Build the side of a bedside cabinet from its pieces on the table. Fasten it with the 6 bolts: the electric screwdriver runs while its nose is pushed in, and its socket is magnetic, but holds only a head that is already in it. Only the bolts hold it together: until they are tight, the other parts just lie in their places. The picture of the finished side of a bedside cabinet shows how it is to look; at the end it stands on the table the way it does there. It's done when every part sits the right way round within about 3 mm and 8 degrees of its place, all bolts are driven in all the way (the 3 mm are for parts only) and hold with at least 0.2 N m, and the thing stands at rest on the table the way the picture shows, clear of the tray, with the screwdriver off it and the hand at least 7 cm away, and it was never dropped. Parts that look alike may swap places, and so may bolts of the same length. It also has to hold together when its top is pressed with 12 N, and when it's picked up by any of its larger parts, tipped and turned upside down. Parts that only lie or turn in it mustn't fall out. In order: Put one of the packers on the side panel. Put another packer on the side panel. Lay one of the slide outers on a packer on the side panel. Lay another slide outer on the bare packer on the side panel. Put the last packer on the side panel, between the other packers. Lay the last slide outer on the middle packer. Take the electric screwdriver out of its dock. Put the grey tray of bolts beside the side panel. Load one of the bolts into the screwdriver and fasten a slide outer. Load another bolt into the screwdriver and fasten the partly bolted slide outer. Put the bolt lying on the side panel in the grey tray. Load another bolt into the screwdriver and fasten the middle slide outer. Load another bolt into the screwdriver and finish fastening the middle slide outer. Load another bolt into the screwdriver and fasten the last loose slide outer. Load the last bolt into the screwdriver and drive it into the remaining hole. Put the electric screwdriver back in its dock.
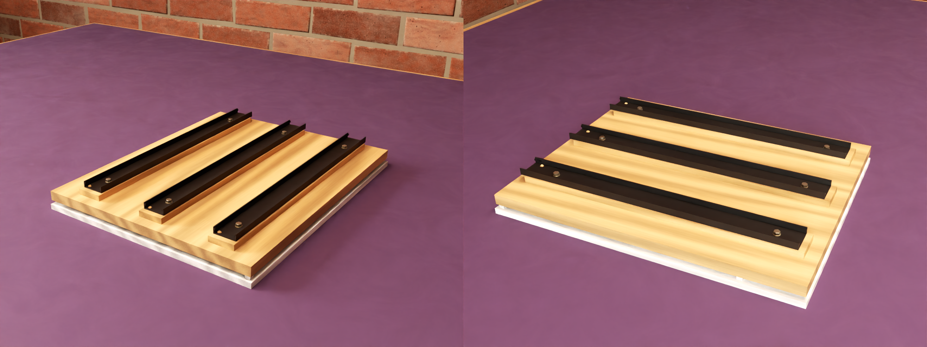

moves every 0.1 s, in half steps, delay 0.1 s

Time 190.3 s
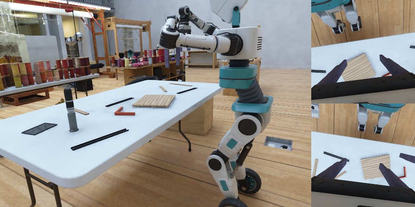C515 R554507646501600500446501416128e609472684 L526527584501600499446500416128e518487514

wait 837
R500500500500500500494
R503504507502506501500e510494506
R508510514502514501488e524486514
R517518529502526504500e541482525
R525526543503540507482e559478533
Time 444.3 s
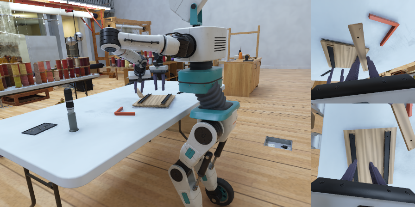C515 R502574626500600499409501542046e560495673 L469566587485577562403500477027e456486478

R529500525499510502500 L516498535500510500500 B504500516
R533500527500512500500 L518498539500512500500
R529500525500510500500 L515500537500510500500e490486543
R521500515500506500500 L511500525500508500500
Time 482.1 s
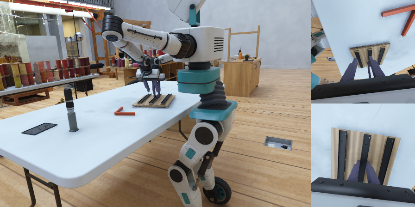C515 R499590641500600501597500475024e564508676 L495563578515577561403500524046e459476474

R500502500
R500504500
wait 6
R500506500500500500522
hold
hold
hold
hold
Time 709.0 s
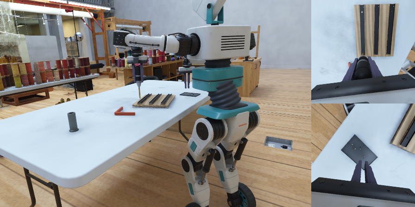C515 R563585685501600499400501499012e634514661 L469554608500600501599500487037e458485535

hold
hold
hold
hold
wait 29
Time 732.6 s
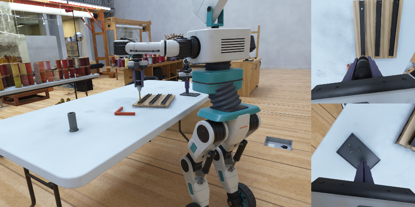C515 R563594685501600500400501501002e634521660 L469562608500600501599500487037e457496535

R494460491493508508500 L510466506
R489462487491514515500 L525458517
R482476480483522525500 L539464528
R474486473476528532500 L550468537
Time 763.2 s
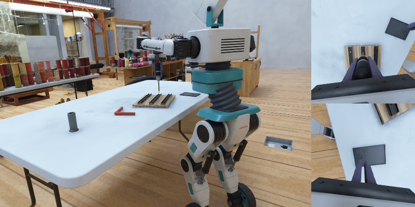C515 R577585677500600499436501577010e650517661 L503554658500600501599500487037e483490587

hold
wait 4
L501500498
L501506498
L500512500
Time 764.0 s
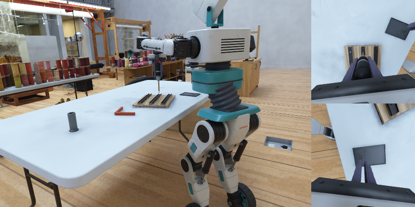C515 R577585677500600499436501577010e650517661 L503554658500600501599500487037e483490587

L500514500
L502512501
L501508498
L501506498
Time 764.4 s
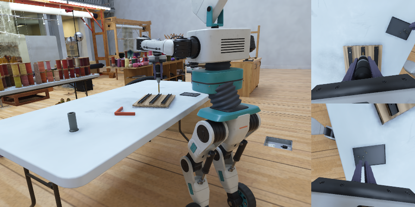C515 R577585677500600499436501577010e650517661 L503558658500600501599500487037e483492587

L500506500
L499502502
L496498502
L498498499
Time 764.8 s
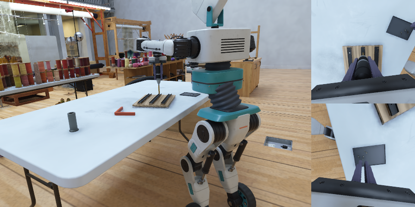C515 R577585677500600499436501577010e650517661 L503559658500600501599500487037e483493587

L503498495
L505498496
L504496500
L504496505
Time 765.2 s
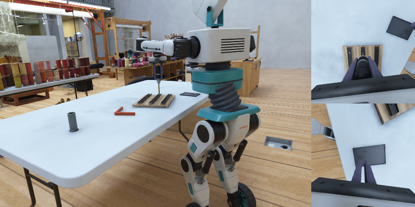C515 R577585677500600499436501577010e650517661 L503559658500600502599500488037e482493587

L501496505498500499500
L496498502
L492498498
L497498493
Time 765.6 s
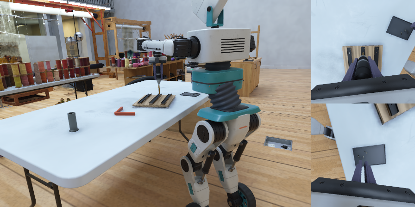C515 R577585677500600499436501577010e650517661 L504559659500600500599500487037e484493588

L502496492
L507498497
L508498502
L505500503
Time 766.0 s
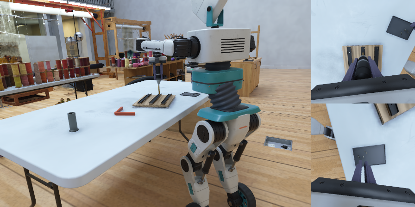C515 R577585677500600499436501577010e650517661 L504559658500600501599500488037e482493587

L499502502
L496500500
hold
hold
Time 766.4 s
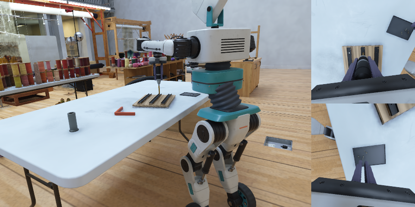C515 R577585677501600499436501577010e650517661 L504560658500600501599500488037e483493587

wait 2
L500500500
L500502500
L500504500
L496504502
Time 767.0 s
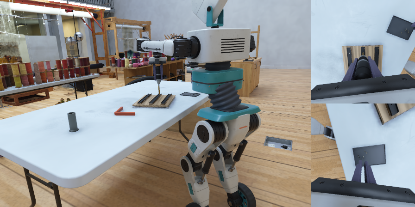C515 R577585677500600499436501577010e650517661 L503560658500600501599500488037e483494587

L497504501
L503502495
hold
L502502501
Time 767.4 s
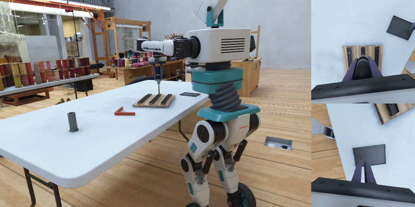C515 R577585677500600499436501577010e650517661 L503561658500600501599500488037e483494587

L500502504
R500500500 L498502496
L498502492
L500502496
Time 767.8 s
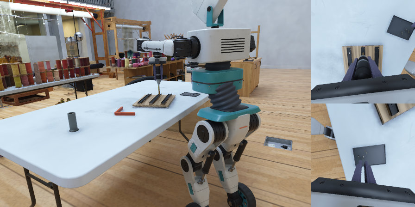C515 R577585677500600499436501577010e650517661 L503561658500600501599500488037e483494587

L502504501
hold
L502502501
hold
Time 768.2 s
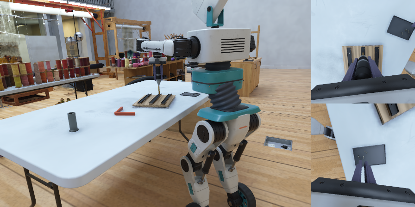C515 R577585677500600499436501577010e650517661 L503561658500600501599500488037e482494587

hold
L501502498
L501504498
L501506498
L501508498
L501508498
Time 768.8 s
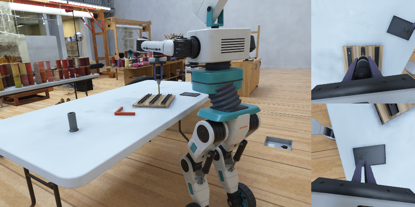C515 R577585677500600499436501577010e650517661 L503561658500600501599500488037e483494587

L501508498
L501508498
L501510498
hold
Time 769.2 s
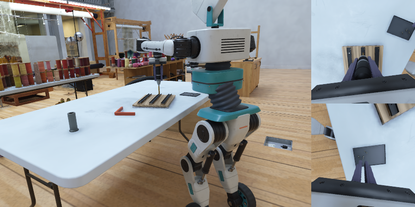C515 R577585677500600499436501577010e650517661 L503561658500600502599500488037e482494587

hold
hold
L501510498
hold
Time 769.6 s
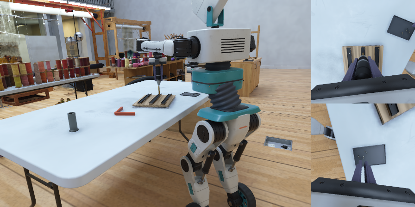C515 R577585677500600499436501577010e650517661 L503562658500600502599500488037e482494587

hold
hold
L501510498
hold
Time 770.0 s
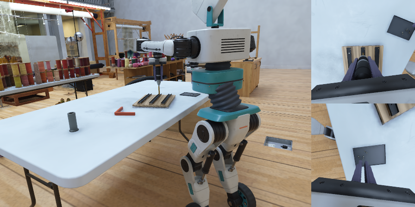C515 R577585677500600499436501577010e650517661 L503562658500600502599500488037e482494587

hold
hold
L501510498
hold
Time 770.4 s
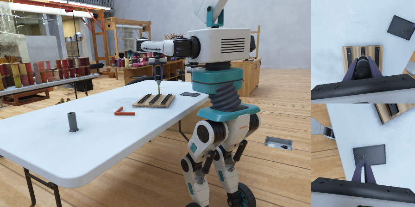C515 R577585677500600499436501577010e650517661 L503562658500600502599500488037e482494587

hold
hold
hold
hold
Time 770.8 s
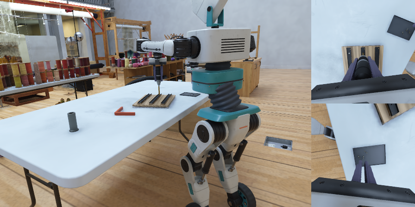C515 R577585677500600499436501577010e650517661 L503562658500600502599500488037e482494587

Le501518503
L501510498
hold
hold
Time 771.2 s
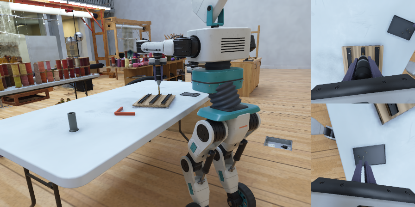C515 R577584677500600499436501577010e650517661 L504562658500600502599500488037e482496587

hold
L501510498
hold
hold
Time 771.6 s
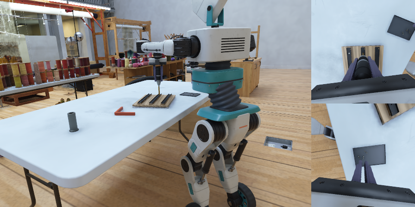C515 R577585677500600499436501577010e650517661 L503562658500600502599500488037e482496587

hold
hold
L501510498
hold
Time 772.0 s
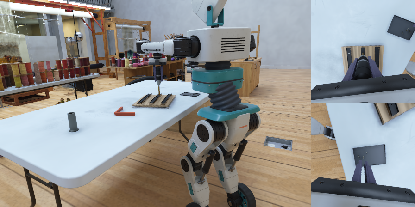C515 R577585677500600499436501577010e650517661 L503563658500600502599500488037e482496587

hold
hold
hold
hold
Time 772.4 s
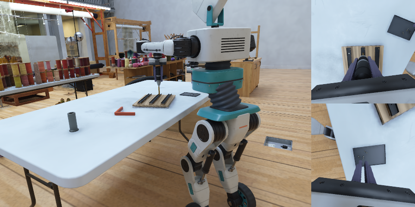C515 R577585677500600499436501577010e650517661 L503563658500600502599500488037e482496587

hold
hold
hold
L501510498
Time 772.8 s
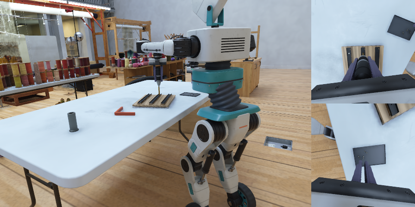C515 R577585677500600499436501577010e650517661 L503563658500600502599500488037e482497587

hold
hold
hold
hold
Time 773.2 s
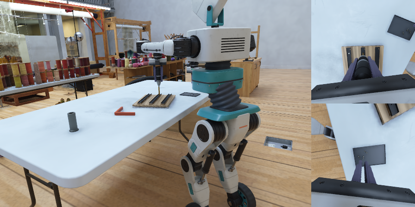C515 R577585677500600499436501577010e650517661 L503563658500600502599500488037e482497587

hold
hold
hold
Le502514501
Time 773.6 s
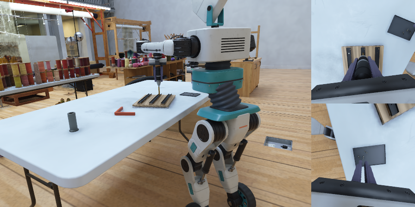C515 R577585677500600499436501577010e650517661 L503563658500600501599500488037e482497587

hold
L500502500
L501496498
L501488498
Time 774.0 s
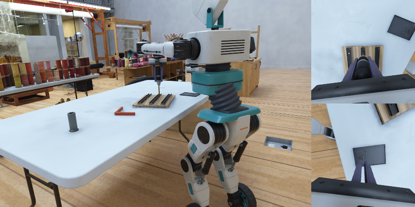C515 R577584677500600499436501577010e650518661 L503563658500600501599500488037e483498587

L501480498
L501470498
L503466499
L501478503
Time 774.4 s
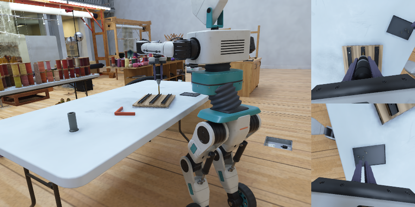C515 R577585677500600499436501577010e650518661 L504558658500600501599500488037e483495587

L499488502
hold
hold
hold
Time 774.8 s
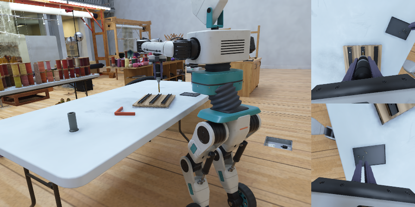C515 R577585677500600499436501577010e650518661 L503556658500600500599500488037e483495587

hold
hold
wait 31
R498504496500506500500
R496510495500512500500
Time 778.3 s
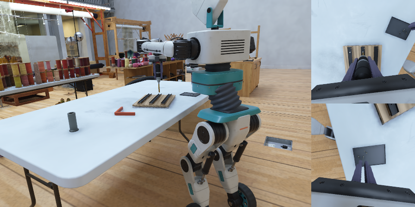C515 R577585677500600499437501577010e650518661 L504556658500600501599500488037e483495587

R494512494500514500500
R494514494500518500500
R494514494500520500500
R492514493500518500500
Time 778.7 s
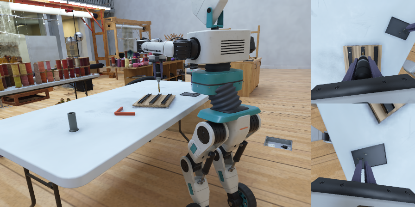C515 R575588676501600499447501585010e649520661 L504556658500600501599500488037e483495587

R489520491500524500500
R487526490500530500500
R490526494500524500500
R495522497500514500500
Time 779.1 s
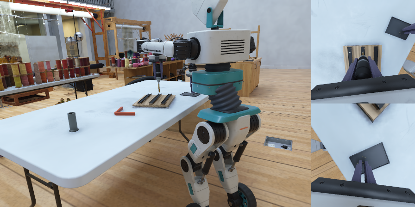C515 R573593674501600499465501594010e646523660 L503556658500600501599500488037e483495587

R499516497502506501500
R501512498
R500508500
R500506500
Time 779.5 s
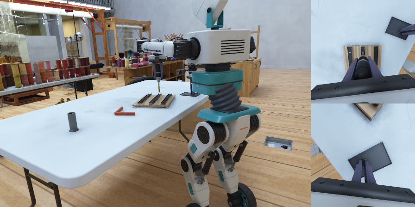C515 R573596674500600500468500595010e646525660 L504556658500600501599500488037e483495587

hold
hold
R500500500499500502490
hold
